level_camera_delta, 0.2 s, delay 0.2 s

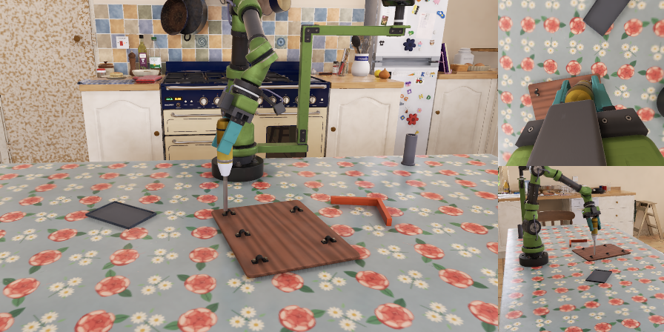R -61 241 898, -41 90 -17, -31 3 95, 41. Camera 433, 0 31 95, 100 -1 0

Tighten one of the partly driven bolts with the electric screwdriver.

R497504512500500500460
